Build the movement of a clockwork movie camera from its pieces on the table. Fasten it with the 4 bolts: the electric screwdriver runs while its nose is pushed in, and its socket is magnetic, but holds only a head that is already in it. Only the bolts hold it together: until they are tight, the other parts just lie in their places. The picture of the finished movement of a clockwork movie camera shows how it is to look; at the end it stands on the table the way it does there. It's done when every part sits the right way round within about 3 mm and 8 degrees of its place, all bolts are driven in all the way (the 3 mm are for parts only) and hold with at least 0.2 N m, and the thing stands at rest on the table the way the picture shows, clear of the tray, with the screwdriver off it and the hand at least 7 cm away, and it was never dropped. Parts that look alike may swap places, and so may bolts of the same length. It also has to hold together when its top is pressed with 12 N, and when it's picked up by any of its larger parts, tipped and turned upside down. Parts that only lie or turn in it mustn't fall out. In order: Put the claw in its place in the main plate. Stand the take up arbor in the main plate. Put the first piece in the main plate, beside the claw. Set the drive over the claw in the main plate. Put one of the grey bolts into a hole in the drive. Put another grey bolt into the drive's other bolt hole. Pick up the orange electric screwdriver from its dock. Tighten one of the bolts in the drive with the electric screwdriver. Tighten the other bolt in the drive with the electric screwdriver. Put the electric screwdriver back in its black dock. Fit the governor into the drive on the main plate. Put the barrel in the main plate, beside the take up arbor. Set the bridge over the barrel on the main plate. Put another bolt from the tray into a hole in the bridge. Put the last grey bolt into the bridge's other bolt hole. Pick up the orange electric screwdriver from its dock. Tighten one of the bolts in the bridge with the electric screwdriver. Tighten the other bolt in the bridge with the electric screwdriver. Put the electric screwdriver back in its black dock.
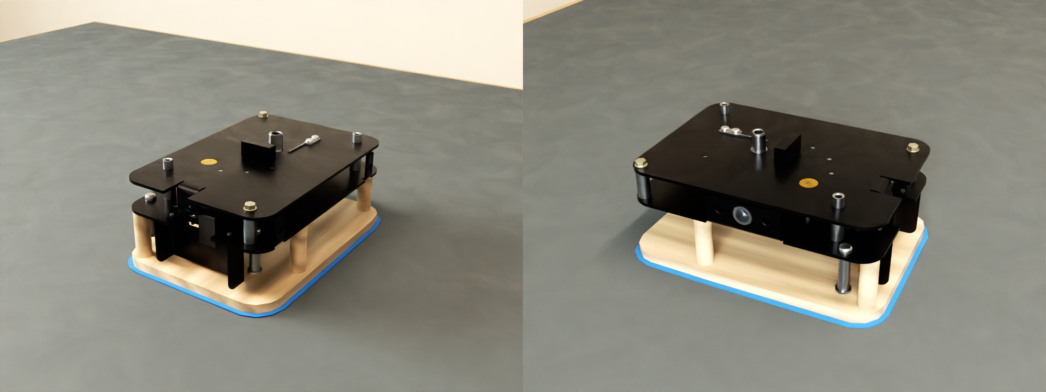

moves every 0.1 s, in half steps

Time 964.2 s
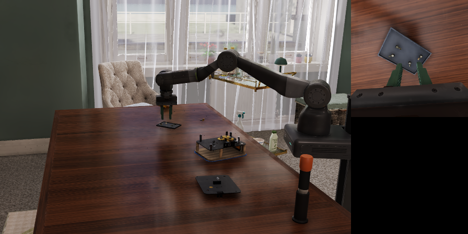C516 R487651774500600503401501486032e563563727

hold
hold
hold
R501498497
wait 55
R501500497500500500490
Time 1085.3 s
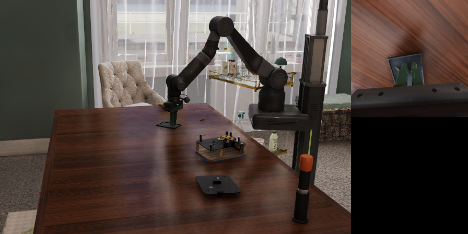C516 R496655763497600501445499417009e557525767

R517472480499476507500
R523474470501466511500
R531476464501454515500
R535478459502446517500
R534476457503444519500
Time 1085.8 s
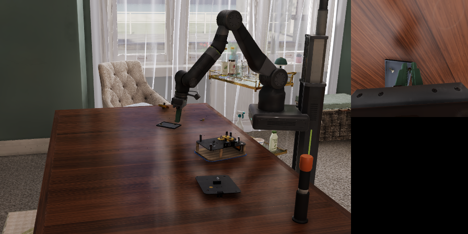C516 R503648754486599499479496402009e567517763

R533476456506444520500
R536478456508446519500
R535478455508446520500
R535480455511446521500
R534484457512450519500
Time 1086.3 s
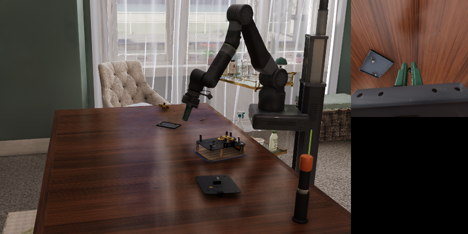C516 R512643741469595495532506405009e578510758

R526486464511458517500
R521490471510464515500
R520492474510466515500
R522490473510466515500
R524490472509468513500
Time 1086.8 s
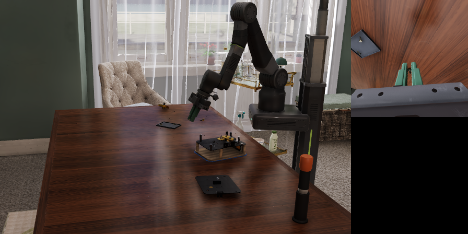C516 R519640732457590493561523424009e582508758

R525490474511468512500
R527488465516462517500
R531486456520454521500
R531484452524452524500
R530484450526452525500
